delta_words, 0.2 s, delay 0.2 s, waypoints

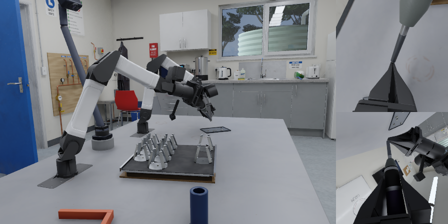R 142 163 1155, 76 25 59, -52 -29 80, 33. L 207 250 1241, 27 74 -61, -90 42 12, 1. Camera 344, 0 16 99, 100 3 0

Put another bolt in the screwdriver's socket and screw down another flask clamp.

R up 2 tipaway 0 close 10 L right 2 up 2 tipaway 0 close 1
